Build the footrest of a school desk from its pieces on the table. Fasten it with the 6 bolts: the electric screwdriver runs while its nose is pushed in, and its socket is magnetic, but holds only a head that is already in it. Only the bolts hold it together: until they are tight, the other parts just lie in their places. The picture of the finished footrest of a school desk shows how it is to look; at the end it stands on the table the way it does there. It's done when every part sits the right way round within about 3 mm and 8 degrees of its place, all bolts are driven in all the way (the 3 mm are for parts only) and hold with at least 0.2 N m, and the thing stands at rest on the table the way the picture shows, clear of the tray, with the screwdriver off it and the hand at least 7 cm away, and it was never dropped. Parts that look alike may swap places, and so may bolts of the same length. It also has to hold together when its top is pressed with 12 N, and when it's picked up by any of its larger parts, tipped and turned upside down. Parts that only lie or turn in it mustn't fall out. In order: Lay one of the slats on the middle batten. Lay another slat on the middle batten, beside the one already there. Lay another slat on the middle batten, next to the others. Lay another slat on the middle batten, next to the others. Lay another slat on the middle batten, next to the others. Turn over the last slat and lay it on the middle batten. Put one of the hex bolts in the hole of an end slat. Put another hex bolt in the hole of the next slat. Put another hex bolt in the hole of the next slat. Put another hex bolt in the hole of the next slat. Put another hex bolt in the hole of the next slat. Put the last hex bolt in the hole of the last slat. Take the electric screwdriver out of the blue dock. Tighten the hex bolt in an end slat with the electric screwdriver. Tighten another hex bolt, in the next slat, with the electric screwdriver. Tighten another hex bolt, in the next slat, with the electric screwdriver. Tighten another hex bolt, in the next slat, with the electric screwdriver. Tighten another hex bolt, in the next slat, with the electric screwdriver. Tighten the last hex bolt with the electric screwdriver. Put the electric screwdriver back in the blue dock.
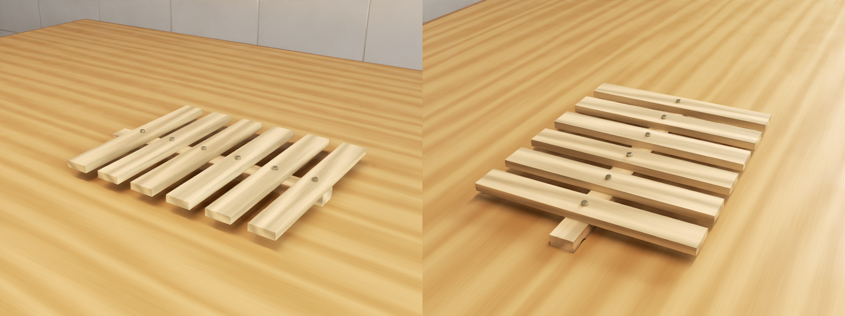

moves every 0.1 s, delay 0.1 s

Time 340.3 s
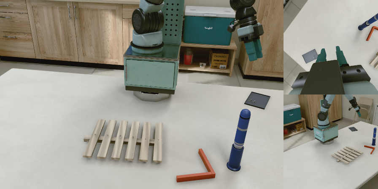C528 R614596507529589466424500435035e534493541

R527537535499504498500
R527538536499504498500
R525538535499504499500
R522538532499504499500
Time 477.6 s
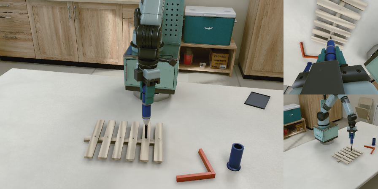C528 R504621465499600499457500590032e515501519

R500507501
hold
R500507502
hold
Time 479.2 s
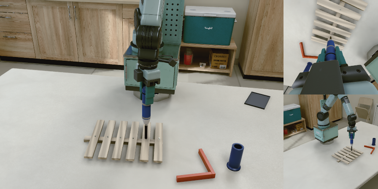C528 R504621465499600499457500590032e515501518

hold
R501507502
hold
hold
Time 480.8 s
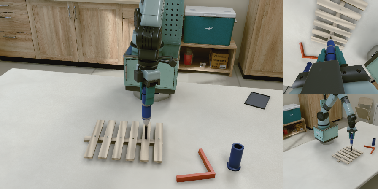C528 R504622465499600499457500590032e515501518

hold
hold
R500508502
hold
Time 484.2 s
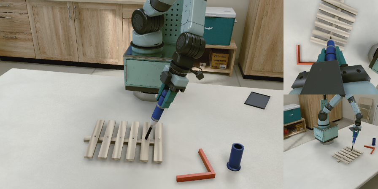C528 R519624464462593501460483590032e544509520

R514500499501500506500
R504492500500500500500
R495485500500499493500
R492483501500499488500
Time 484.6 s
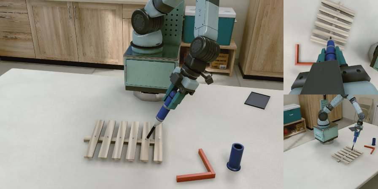C528 R523623464456590502461479590032e553514521

R490485501499499484500
R490488501499500482500
R489492500499500480500
R491495500499500482500
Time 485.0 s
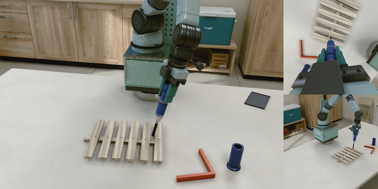C528 R520618465479598501457490590032e537504522

R492498500499501486500
R494499500499501490500
hold
R499499500499500498500
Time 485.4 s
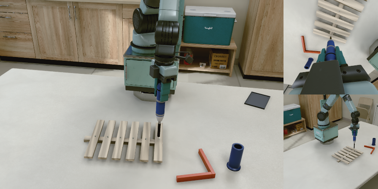C528 R517617465497600499457500590032e524500522

hold
R500499500500500500500
hold
hold
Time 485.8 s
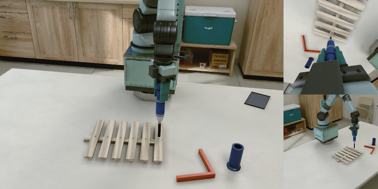C528 R517617465498600499457500590032e522500522

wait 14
R500500500
R500502500
R499503499
R499502499
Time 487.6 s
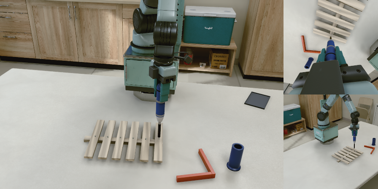C528 R517618465498600499457500590032e523500521

R500501500
R501501500
R500501500
R500500500
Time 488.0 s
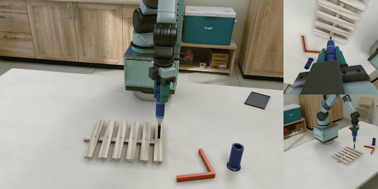C528 R517619464498600499457500590032e523501521

hold
hold
hold
hold
hold
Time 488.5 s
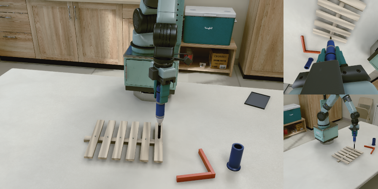C528 R517619464498600499457500590032e523501520

R500501500
R500503500
R499506500
R500505501
R500506501
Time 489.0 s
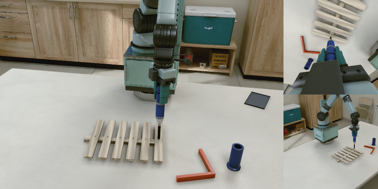C528 R516620464498600499457500590032e523501520

R500506501
R500507501
R500507501
R500508501
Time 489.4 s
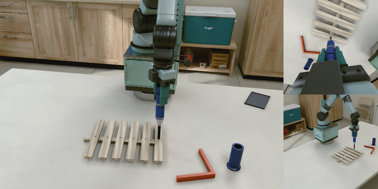C528 R516621465498600499457500590032e523501519

hold
R500508502
R500509502
hold
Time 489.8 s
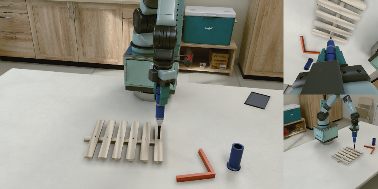C528 R516621465498600499457500590032e523501519

hold
hold
hold
hold
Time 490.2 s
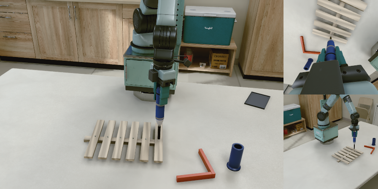C528 R516621465498600499457500590032e523502519

hold
R500509502
hold
hold
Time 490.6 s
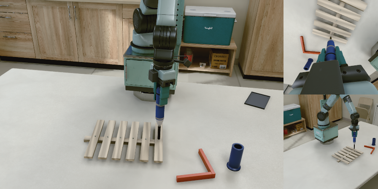C528 R516621465498600499457500590032e523502519

hold
hold
hold
R500509501
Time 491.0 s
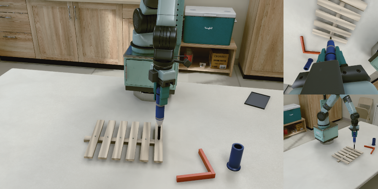C528 R516621465498600498457501590032e523502519

hold
hold
R500509502
hold
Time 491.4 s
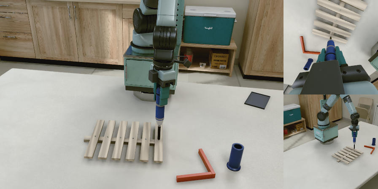C528 R516622464498600499457500590032e523502519

hold
hold
hold
hold
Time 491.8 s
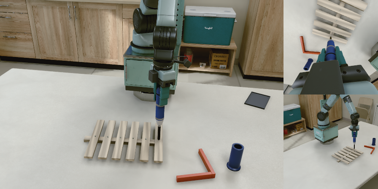C528 R516622465498600499457500590032e523502519

R500509502
hold
hold
hold
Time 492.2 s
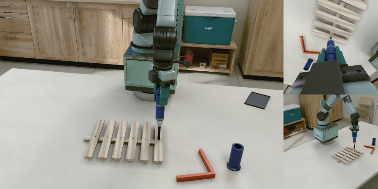C528 R516622465498600498457501590032e523502519

hold
hold
R500509502
hold
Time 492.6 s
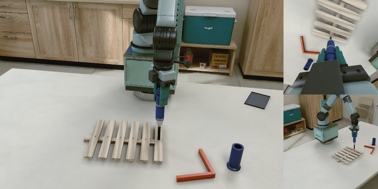C528 R516622465498600498457501590032e523502519

hold
hold
hold
hold
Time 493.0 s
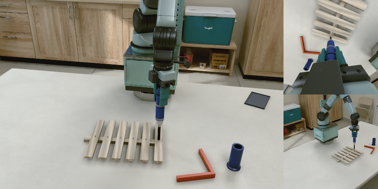C528 R516622465498600498457501590032e523502519

R500509502
hold
hold
hold
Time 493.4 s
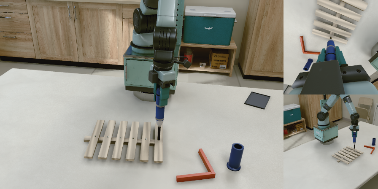C528 R516622465498600498457501590032e523502519

hold
hold
R500509502
hold
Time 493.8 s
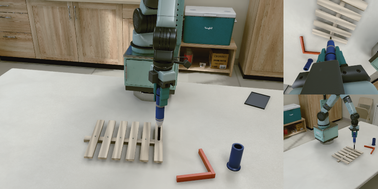C528 R516622465498600498457501590032e523502519

hold
hold
hold
R500510502
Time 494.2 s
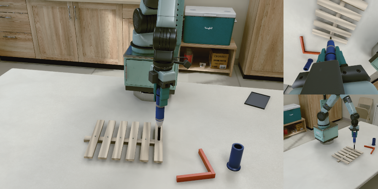C528 R516622465498600498456501590031e523502519

R499509502
hold
hold
hold
